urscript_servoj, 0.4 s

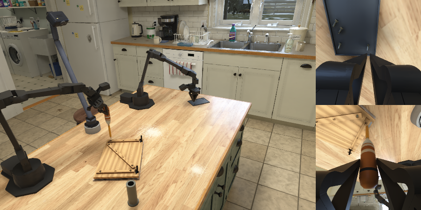R joints 69 -5 103 -1 52 2, 220 -68 219, 19 47 -86, -92 39 0, 31. L joints -23 18 101 2 60 -154, 441 628 42, 1 -2 -100, 76 -64 2, 5. Camera 1051 -849 784, -48 76 -44, 86 51 -5
servoj([1.1967, -0.0935, 1.7893, -0.0127, 0.9150, 0.0290]) # right
rq_move(135) # right
servoj([-0.4062, 0.3219, 1.7664, 0.0286, 1.0531, -2.6920]) # left
rq_move(235) # left

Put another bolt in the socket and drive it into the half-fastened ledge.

servoj([1.1947, -0.0955, 1.7975, -0.0115, 0.9079, 0.0266]) # right
rq_move(152) # right
servoj([-0.4061, 0.3354, 1.7834, -0.0014, 1.0124, -2.7523]) # left
